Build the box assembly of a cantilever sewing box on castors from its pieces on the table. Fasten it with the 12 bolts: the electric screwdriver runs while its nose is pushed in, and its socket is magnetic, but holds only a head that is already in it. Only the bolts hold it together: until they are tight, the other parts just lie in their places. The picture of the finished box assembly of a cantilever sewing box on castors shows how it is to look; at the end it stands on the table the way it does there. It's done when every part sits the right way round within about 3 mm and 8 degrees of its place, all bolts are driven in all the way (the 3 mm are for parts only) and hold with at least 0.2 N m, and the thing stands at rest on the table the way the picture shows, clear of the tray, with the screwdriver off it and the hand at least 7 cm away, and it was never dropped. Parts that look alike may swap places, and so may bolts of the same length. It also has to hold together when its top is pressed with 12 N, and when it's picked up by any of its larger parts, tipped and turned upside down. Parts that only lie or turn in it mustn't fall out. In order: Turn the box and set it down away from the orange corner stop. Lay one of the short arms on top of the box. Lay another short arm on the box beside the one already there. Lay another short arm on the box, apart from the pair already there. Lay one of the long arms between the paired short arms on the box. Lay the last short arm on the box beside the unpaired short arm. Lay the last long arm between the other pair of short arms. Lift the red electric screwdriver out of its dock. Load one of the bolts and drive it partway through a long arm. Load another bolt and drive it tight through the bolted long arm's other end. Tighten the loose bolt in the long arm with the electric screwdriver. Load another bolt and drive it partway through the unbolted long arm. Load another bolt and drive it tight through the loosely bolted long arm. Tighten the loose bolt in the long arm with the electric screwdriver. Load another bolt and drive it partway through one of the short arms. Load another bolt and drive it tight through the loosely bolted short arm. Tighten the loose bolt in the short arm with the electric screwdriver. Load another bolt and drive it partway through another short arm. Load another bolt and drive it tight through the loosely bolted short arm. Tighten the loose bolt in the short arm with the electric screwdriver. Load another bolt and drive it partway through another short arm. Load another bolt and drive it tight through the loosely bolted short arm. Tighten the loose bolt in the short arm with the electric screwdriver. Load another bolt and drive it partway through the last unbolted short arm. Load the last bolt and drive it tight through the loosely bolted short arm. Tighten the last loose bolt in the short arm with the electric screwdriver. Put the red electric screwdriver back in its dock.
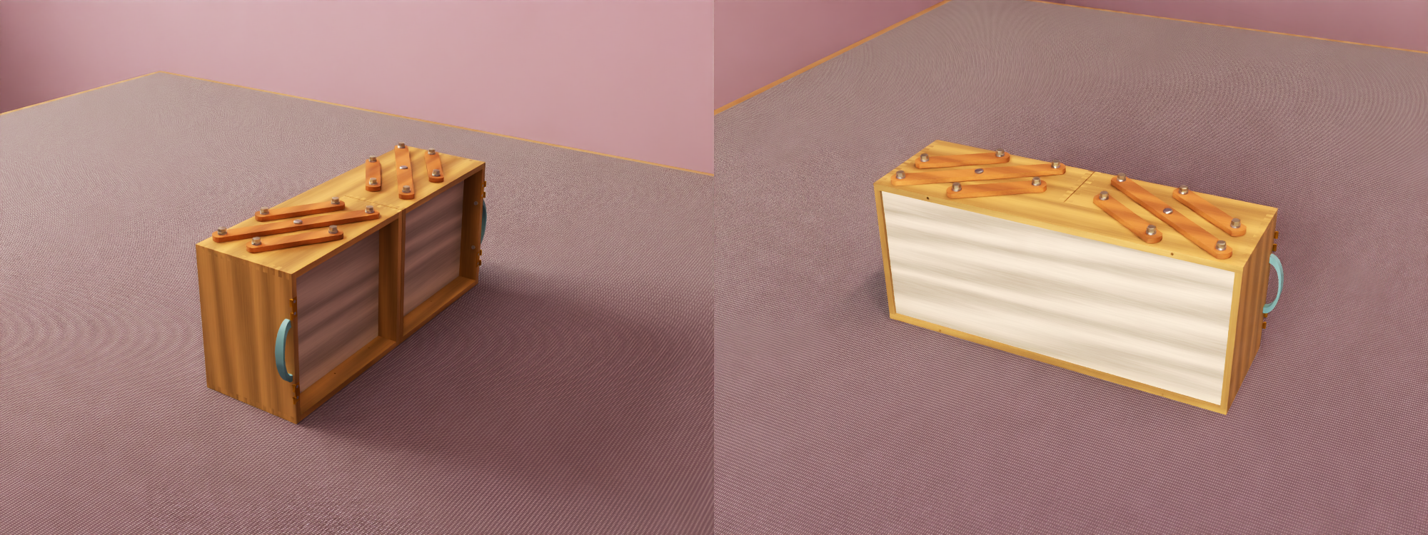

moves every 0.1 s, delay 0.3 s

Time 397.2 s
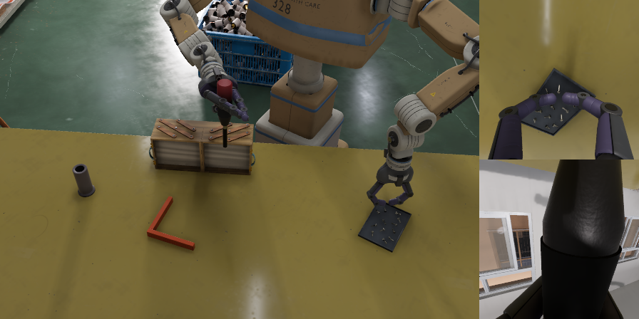C544 R496665454527500404596501527000t500523643i500530658e457668575 L603748460501600491600499507007t500512630i500488630e642645484

Rt501539458
Rt501538460
Rt501539458
Rt501538460
Rt501539458
Rt501538460
Rt501539458
Rt501538460
Rt501539458
Rt501538460i499439478
Rt501539458i499439478
Rt501538460
Rt501539458i499440478
Rt501538460i499440478
Rt501539458i499440478
Rt501538460i499439478
Rt501539458i499439478
Rt501538460i499439478
Rt501539458i499440478
Rt501538460i499440478
Rt501539458
Rt501538460i499439478
Rt501539458i499439478
Rt501538460i499439478
Rt501539458i499440478
Rt501538460i499440478
Rt501539458
Rt501538460i499439478
Rt501539458i499439478
Rt501538460i499439478
Rt501539458i499440478
Rt501538460i499440478
Rt501539458i499439478
Rt501538460i499439478
Rt501539458i499439478
Rt501538460i499440478
Rt501539458i499440478
Rt501538460i499439478
Rt501539458i499439478
Rt501538460i499439478
Rt501539458i499440478
Rt501538460i499440478
Rt501539458i499439478
Rt501538460i499439478
Rt501539458i499439478
Rt501538460i499440478
Rt501539458i499440478
Rt501538460i499439478
Rt501539458i499439478
Rt501538460i499439478
Rt501539458i499440478
Rt501538460i499440478
Rt501539458i499439478
Rt501538460i499439478
Rt501539458i499439478
Rt501538460i499440478
Rt501539458i499440478
Rt501538460i499439478
Rt501539458i499439478
Rt501538460i499439478
Rt501539458i499440478
Rt501538460i499440478
Rt501539458i499439478
Rt501538460i499439478
Rt501539458i499439478
Rt501538460i499440478
Rt501539458i499440478
Rt501538460i499439478
Rt501539458i499439478
Rt501538460i499439478
Rt501539458i499440478
Rt501538460i499440478
Rt501539458i499439478
Rt501538460i499439478
Rt501539458i499439478
Rt501538460i499440478
Rt501539458i499440478
Rt501538460i499439478
Rt501539458i499439478
Rt501538460i499439478
Rt501539458i499440478
Rt501538460i499440478
Rt501539458i499439478
Rt501538460i499439478
Rt501539458i499439478
Rt501538460i499440478
Rt501539458i499440478
Rt501538460i499439478
Rt501539458i499439478
Rt501538460i499439478
Rt501539458i499440478
Rt501538460i499440478
Rt501539458i499439478
Rt501538460i499439478
Rt501539458i499439478
Rt501538460i499440478
Rt501539458i499440478
Rt501538460i499439478
Rt501539458i499439478
Rt501538460i499439478
Rt501539458i499440478
Rt501538460i499440478
Rt501539458i499439478
Rt501538460i499439478
Rt501539458i499439478
Rt501538460i499440478
Rt501539458i499440478
Rt501538460i499439478
Rt501539458i499439478
Rt501538460i499439478
Rt501539458i499440478
Rt501538460i499440478
Rt501539458i499439478
Rt501538460i499439478
Rt501539458i499439478
Rt501538460i499440478
Rt501539458i499440478
Rt501538460i499439478
Rt501539458i499439478
Rt501538460i499439478
Rt501539458i499440478
Rt501538460i499440478
Rt501539458i499439478
Rt501538460i499439478
Rt501539458i499439478
Rt501538460i499440478
Rt501539458i499440478
Rt501538460i499439478
Rt501539458i499439478
Rt501538460i499439478
Rt501539458i499440478
Rt501538460i499440478
Rt501539458i499439478
Rt501538460i499439478
Rt501539458i499439478
Rt501538460i499440478
Rt501539458i499440478
Rt501538460i499439478
Rt501539458i499439478
Rt501538460i499439478
Rt501539458i499440478
Rt501538460i499440478
Rt501539458i499439478
Rt501538460i499439478
Rt501539458i499439478
Rt501538460i499440478
Rt501539458i499440478
Rt501538460i499439478
Rt501539458i499439478
Rt501538460i499439478
Rt501539458i499439478
Rt501538460i499440478
Rt501539458i499440478 L500501502
Rt501538460i499439478 L500504502500501501500
Rt501539458i499439478 L500506502
Rt501538460i499439478 L501508502500501500500
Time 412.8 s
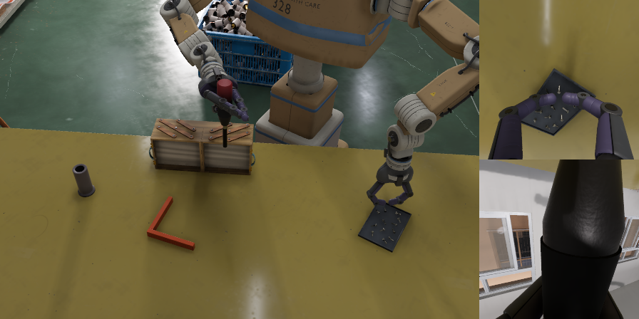C544 R496665454527500404596501527000t500523643i500530658e457668575 L603748460501600491600499507007t500512630i500488630e642645484

Rt501539458i499439478 L500507502500501500500
Rt501538460i499440478 L500506502500501500500
Rt501539458i499440478 L500505502
Rt501538460i499439478 L500504501
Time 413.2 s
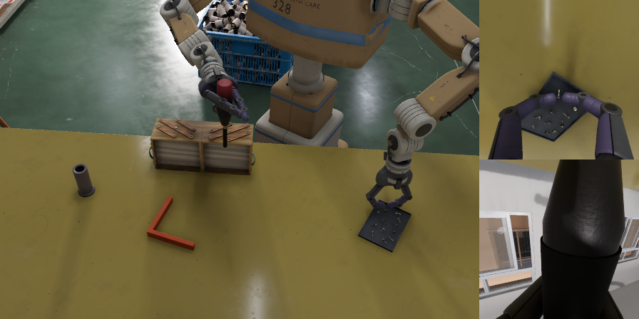C544 R496665454527500404596501527000t500523643i500530658e457668575 L603751461501600492600500505007t500512630i500488630e642647484

Rt501539458i499439478 L500502501
Rt501538460i499439478 Lt500496500i500503500
Rt501539458i499439478 Lt500495500i500504500
Rt501538460i499439478
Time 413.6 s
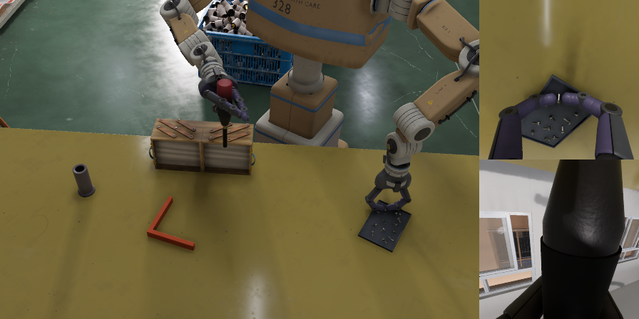C544 R496665454527500404596501527000t500523643i500530658e457668575 L603754461501600492600500505007t500512630i500488630e641648483

Rt501539458i499440478 L500498502t500497501i500504501
Rt501538460i499440478 Lt500497501i500504501
Rt501539458i499439478 L501499501t500499500i500502500
Rt501538460i499439478 L501497501t500499499i500503498
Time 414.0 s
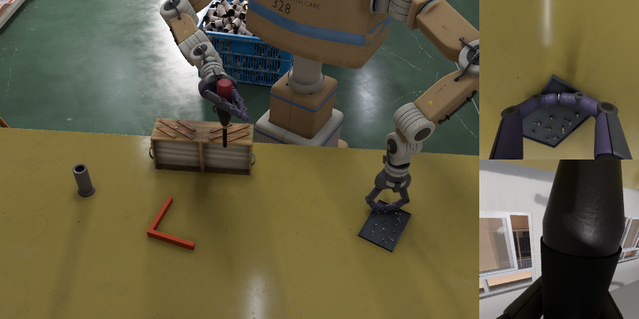C544 R496665454527500404596501527000t500523643i500530658e457668575 L603754461500600492600500505000t500508630i500491630e641648483

Rt501539458i499439478
Rt501538460i499439478 L500501501t500498499i500503498
Rt501539458i499439478
Rt501538460i499439478
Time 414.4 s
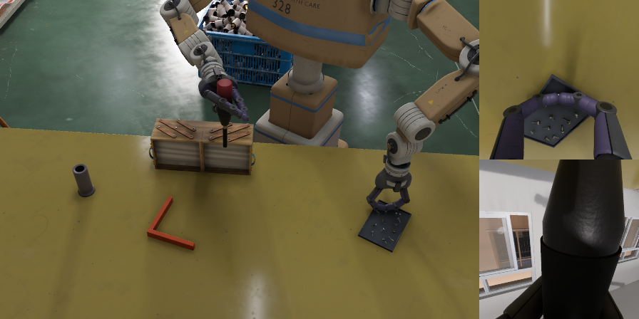C544 R496665454527500404596501527000t500523643i500530658e457668575 L603753461501600492600500505000t500507630i500493631e641648483

Rt501539458i499440478
Rt501538460i499439478
Rt501539458i499439478
Rt501538460i499439478
Rt501539458i499439478 Le512533511
Rt501538460i499439478
Rt501539458i499439478
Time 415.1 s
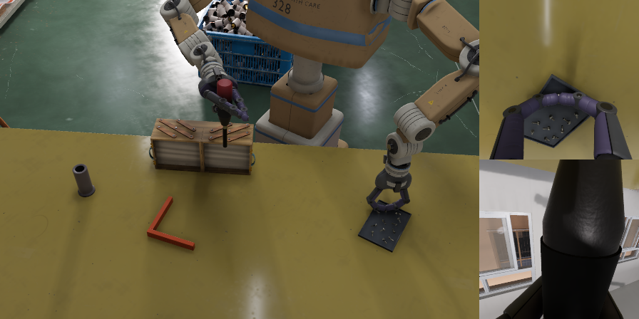C544 R496665454527500404596501527000t500523643i500530658e457668575 L603754461500600492600500505000t500507630i500493630e641648483

Rt501538460i499439478 L503500502
Rt501539458i499439478 Lt500499499
Rt501538460i499439478 L500498502
Rt501539458i499439478 L501495502
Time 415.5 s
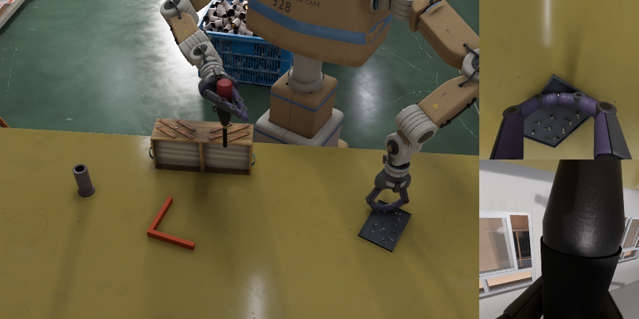C544 R496665454527500404596501527000t500523643i500530658e457667575 L603754461500600492600500505000t500506630i500492630e645656486

Rt501538460i499439478 L500489501
Rt501539458i499439478 L499483501i500503499
Rt501538460i499439478 L499483501
Rt501539458i499439478 L499486502
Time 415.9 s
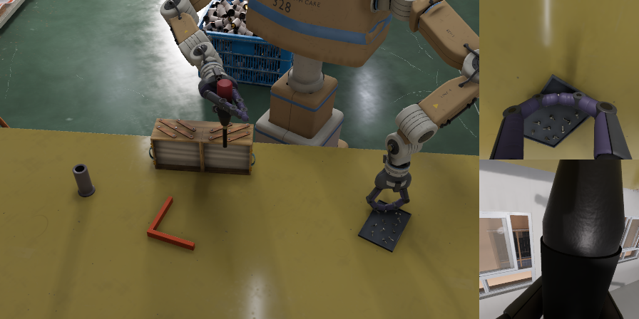C544 R496665454527500404596501527000t500523643i500530658e457667575 L603753461501600492600500505000t500506630i500493630e645656486

Rt501538460i499439478 L500492502
Rt501539458i499439478
Rt501538460i499439478
Rt501539458i499439478 L500498501
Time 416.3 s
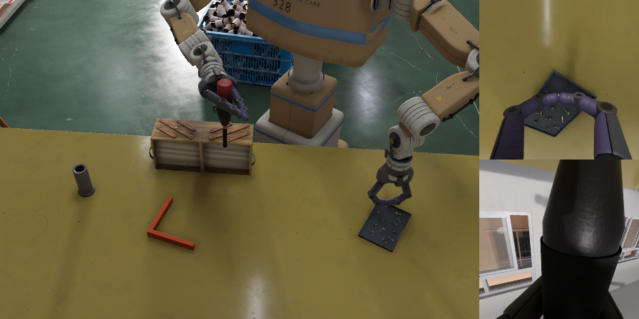C544 R496665454527500404596501527000t500523643i500530658e457667575 L603748461501600492600500505000t500507630i500493630e646654487

Rt501538460i499439478
Rt501539458i499439478
Rt501538460i499439478
Rt501539458i499439478
Rt501538460i499439478
Rt501539458i499439478
Rt501538460i499439478
Rt501539458i499439478
Rt501538460i499439478
Rt501539458i499439478
Rt501538460i499439478
Rt501539458i499439478 L500496501500501500500
Rt501538460i499439478 L498493502500502500500
Rt501539458i499439478 L493490502500508500500
Rt501538460i499439478 L487488503500514499500
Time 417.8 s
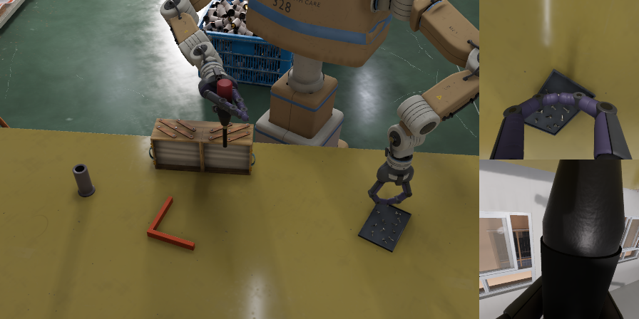C544 R496665454527500404596501527000t500523643i500530658e457667575 L603747461501600492600500505000t500507630i500493630e646653486

Rt501539458i499439478 L478487504499523499500
Rt501538460i499439478 L471486505499531500500
Rt501539458i499439478 L467486506499536503500
Rt501538460i499439478 L465485506499539506500
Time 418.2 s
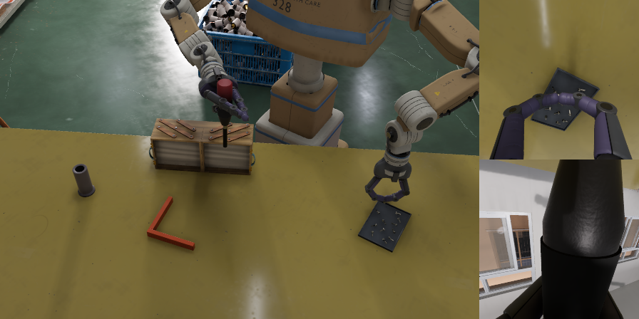C544 R496665454527500404596501527000t500523643i500530658e457667575 L600744461500600492599499490000t500507630i500493630e645652486

Rt501539458i499439478 L466486505497539510500
Rt501538460i499439478 L466486505496540513500
Rt501539458i499439478 L467487506494540514500e505496501
Rt501538460i499439478 L466487506493539515500
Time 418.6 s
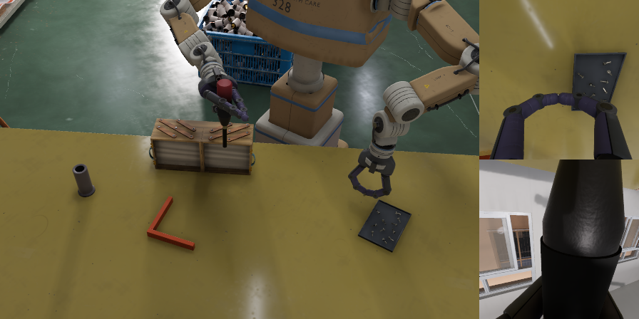C544 R496665454527500404596501527000t500523643i500530658e457667575 L585738462490599492580504441000t500507630i500493630e640651484

Rt501539458i499439478 L466487506491537516500
Rt501538460i499439478 L465487505489534517500
Rt501539458i499439478 L464488505490528518500
Rt501538460i499439478 L464488504493521518500
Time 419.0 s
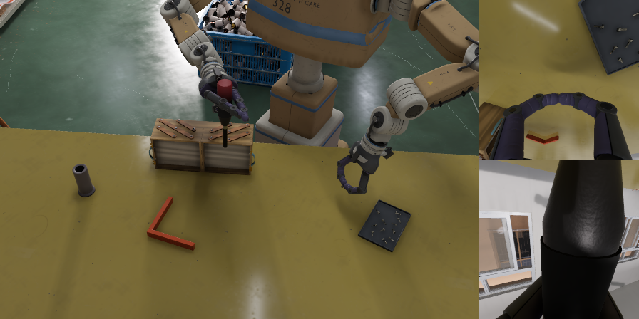C544 R496665454527500404596501527000t500523643i500530658e457668575 L570733464467594496535508407000t500507630i500493630e642650484

Rt501539458i499439478 L464487504495514518500
Rt501538460i499439478 L465488505498507518500
Rt501539458i499439478 L465489505501503519500
Rt501538460i499439478 L466489505503502519500
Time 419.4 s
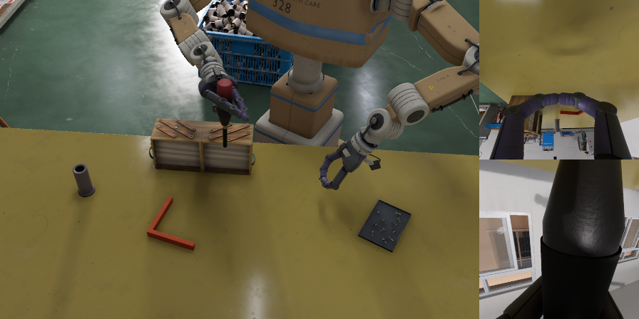C544 R496665454527500404596501527000t500523643i500530658e457668575 L555729465444583501497499400000t500507630i500493630e643652485

Rt501539458i499439478 L466489505503501518500
Rt501538460i499439478 L465488506503501518500
Rt501539458i499439478 L464487506503501518500
Rt501538460i499439478 L464487506503501518500
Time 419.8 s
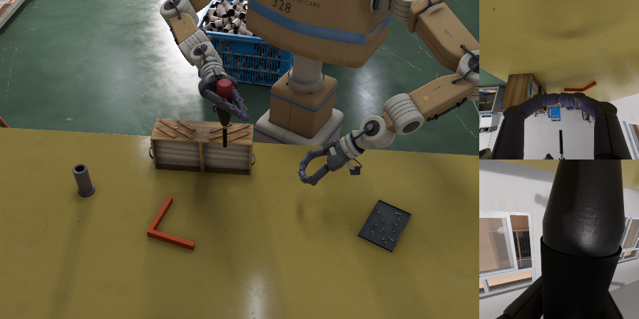C544 R496665454527500404596501527000t500523643i500530658e457668575 L540724466425566505491498400000t500507630i500493630e641657485

Rt501539458i499439478 L464488506503500518500e480519501
Rt501538460i499439478 L465488506503500518500
Rt501539458i499439478 L465488505502501518500
Rt501538460i499439478 L464489505503501518500
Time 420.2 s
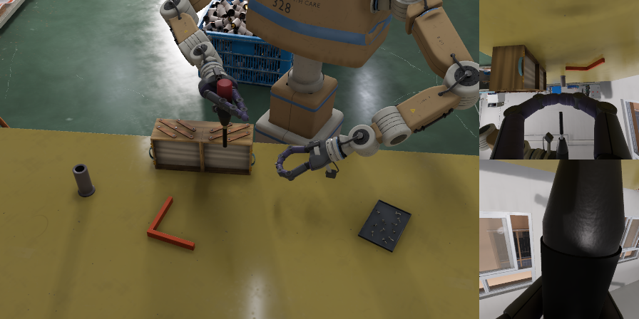C544 R496665454527500404596501527000t500523643i500530658e457668575 L524719468411545509489499401000t500507630i500493630e635664485

Rt501539458i499439478 L463489505503501518500
Rt501538460i499439478 L465490506503500516500
Rt501539458i499439478 L468492506502500514500
Rt501538460i499439478 L471493506501500511500
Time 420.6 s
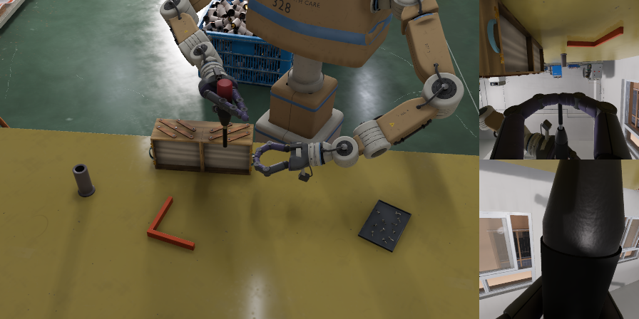C544 R496665454527500404596501527000t500523643i500530658e457668575 L509714470403521513487500401000t500507630i500493630e625673486

Rt501539458i499439478 L477495505501500507500
Rt501538460i499439478 L482497505
Rt501539458i499439478 L488498503
Rt501538460i499439478 L493498502
